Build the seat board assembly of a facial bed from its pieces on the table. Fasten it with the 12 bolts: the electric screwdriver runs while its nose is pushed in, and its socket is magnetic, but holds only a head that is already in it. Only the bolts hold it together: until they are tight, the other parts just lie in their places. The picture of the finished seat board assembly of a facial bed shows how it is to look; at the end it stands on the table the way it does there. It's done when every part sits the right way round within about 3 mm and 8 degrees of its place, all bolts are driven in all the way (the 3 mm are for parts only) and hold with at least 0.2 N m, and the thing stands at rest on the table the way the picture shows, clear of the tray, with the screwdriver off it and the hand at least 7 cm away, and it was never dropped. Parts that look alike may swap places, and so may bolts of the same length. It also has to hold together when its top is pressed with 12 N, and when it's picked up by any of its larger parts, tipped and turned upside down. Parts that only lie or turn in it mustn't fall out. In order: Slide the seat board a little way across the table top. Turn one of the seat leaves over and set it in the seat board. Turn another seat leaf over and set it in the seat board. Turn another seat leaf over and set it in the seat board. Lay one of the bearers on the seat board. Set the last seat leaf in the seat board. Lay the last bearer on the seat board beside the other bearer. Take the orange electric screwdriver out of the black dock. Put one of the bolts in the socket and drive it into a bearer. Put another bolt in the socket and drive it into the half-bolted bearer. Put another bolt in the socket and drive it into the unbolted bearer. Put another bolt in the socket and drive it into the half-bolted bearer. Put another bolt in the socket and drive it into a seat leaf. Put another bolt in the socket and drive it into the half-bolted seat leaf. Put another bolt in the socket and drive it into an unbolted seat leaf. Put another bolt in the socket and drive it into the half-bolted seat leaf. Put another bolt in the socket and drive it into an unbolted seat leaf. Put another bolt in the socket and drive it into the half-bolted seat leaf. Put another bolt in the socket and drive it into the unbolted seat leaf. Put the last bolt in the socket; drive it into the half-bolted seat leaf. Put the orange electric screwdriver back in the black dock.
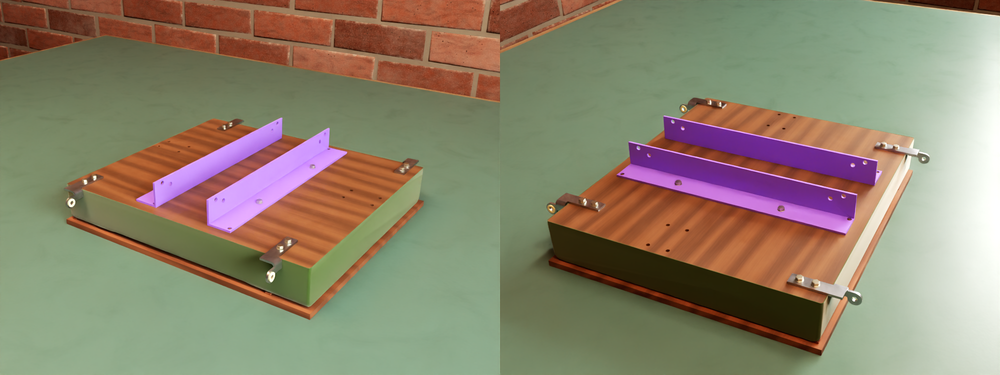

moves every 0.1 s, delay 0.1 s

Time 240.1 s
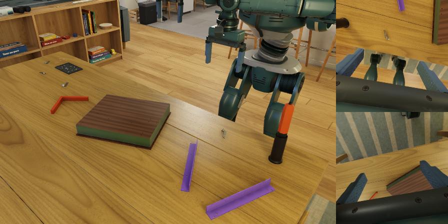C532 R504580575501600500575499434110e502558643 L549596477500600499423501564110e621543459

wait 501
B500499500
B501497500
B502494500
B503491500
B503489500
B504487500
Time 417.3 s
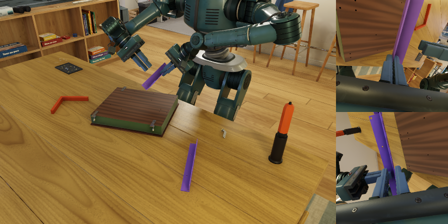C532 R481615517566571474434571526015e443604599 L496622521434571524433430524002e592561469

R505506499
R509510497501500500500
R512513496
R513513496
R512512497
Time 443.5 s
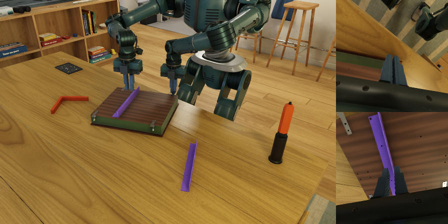C532 R462638517501600501596500471011e439590590 L507655543500600503597501474002e546571484

L501503498
L500503499
L500503499
L500502500
L499501500
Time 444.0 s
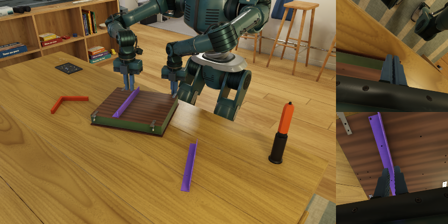C532 R462638517501600501596500471011e439590590 L508657542500600503597501474002e547572484

hold
L500501500
hold
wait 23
L500500500
L500500500501500500500
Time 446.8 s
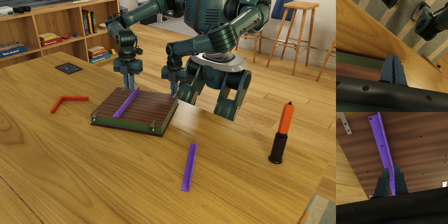C532 R462638517501600501596500471011e439590590 L508657542500600503597501474002e547572484

L500499500
L501499500501500499500
L500500500
hold
L500501500
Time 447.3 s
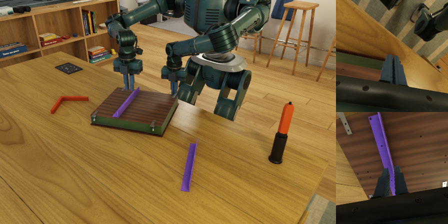C532 R462638517501600501596500471011e439590590 L508657542501600504597500474002e548573483

hold
hold
L500501500
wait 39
L500501500501500500514
L500501500501500500506
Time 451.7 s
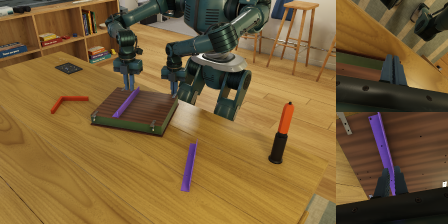C532 R462638517501600501596500471011e439590590 L508657542501600504597500474002e548573483

L500500500500500500507
L500500500
hold
L500498501
L500495502
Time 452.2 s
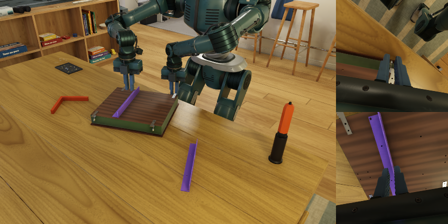C532 R462638517501600501596500471011e439590590 L508657542501600504597500474011e548573483

L500488503
L501481503500501500500
L502476498500505500500e503481496
L503475491500510500500
L504482480500519501500
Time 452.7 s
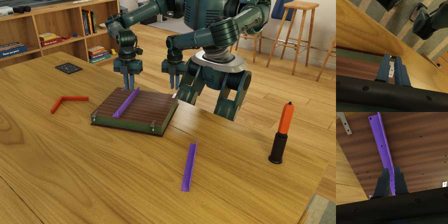C532 R462639517501600501596500472011e439590590 L509648542501600504595501469011e548568483

L506491469500528501504
L508500462500534500500
L508503459500537501497
L508504458500539501500e530493488
L508504458500539501500
